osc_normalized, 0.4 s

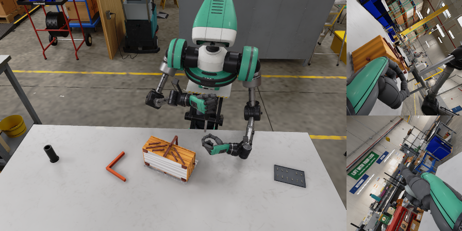R 451 90 411, -46 87 19, 89 45 7, 0, tips 67 95 79, 21 37 76, 5 33 69, -11 32 66, -29 45 74. L 477 40 162, -49 -85 18, -87 50 0, 0, tips 18 -41 106, 19 -53 107, 6 -45 63, -10 -43 56, -22 -42 51. Base. Camera 1273 101 1053, -70 -19 -69, -26 97 -1

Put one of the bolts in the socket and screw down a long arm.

[0.013, 0.006, -0.097, 0.002, -0.007, -0.060, 1.00, 0.000, 0.000, 0.000, 0.000, 0.000, 0.000, 0.000, 0.000, 0.000, 0.000, 0.000, 0.000, 0.000, 0.000, 0.000, 0.000, 0.000, 0.000, 0.000, 0.000, 0.000, 1.00, 0.000, 0.000, 0.000, 0.000, 0.000, 0.000, 0.000, 0.000, 0.000, 0.000, 0.000, 0.000, 0.000, 0.000, 0.000, 0.000, 0.000, 0.000]
